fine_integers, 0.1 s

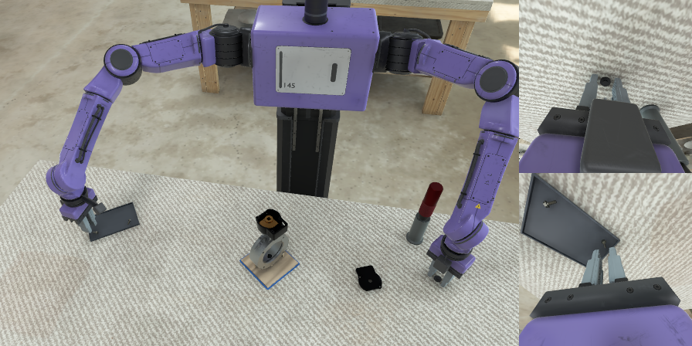R 464 -622 40, -1 -5 -100, 98 -18 -1, 16. L 514 375 15, 0 0 -100, -69 -73 0, 29. Camera 1136 -6 1008, -69 -10 -72, -12 99 -3
46428,-62206,3962,23858,19943,-710,1570,51434,37513,1535,29186,-11581,-15,2943

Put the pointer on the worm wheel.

46433,-62218,3938,23855,19951,-703,1570,51446,37506,1524,29188,-11577,-7,43
